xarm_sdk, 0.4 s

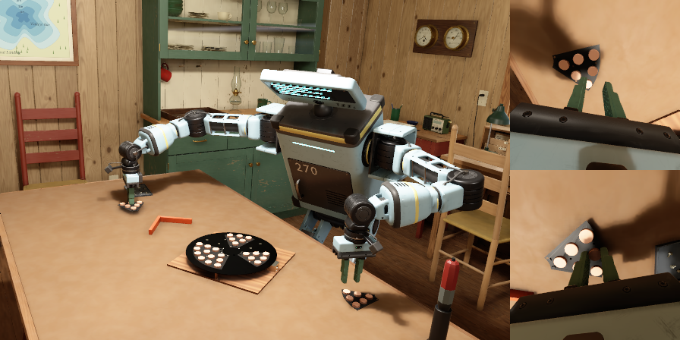R 457 -657 29, 0 -1 -100, -49 -87 0, 20. L 475 327 70, 0 0 -100, 76 -64 0, 28. Base. Camera 1582 779 719, -77 -56 -29, -60 80 6
right.set_servo_cartesian([457.2, -657.5, 28.9, 179.7, -0.2, -29.4])
right.set_gripper_position(153)
left.set_servo_cartesian([474.6, 327.4, 70.4, -179.8, 0.1, 49.9])
left.set_gripper_position(215)
base.move(0.0, 0.0, 0.0)

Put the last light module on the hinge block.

right.set_servo_cartesian([460.4, -619.8, 68.6, 179.7, -0.3, -27.7])
right.set_gripper_position(0)
left.set_servo_cartesian([474.6, 327.5, 70.5, -179.9, 0.1, 49.9])
